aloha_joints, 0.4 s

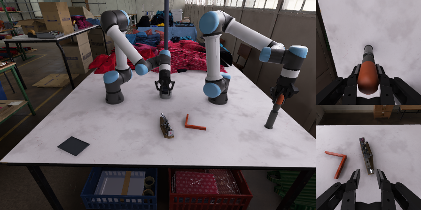R joints 64 2 132 157 128 -124, 279 -11 178, 69 -1 -73, -1 -100 0, 40. L joints -54 -11 123 113 89 -56, 398 648 194, 2 1 -100, -4 -100 -1, 35. Camera 1267 -17 686, -85 -3 -52, -3 100 -1
[-0.936, -0.198, 2.153, 1.969, 1.561, -0.973, 0.41, 1.110, 0.043, 2.300, 2.732, 2.236, -2.156, 0.47]

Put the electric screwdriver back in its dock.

[-0.936, -0.192, 2.163, 1.986, 1.561, -0.973, 0.30, 1.110, 0.043, 2.300, 2.732, 2.236, -2.156, 0.47]
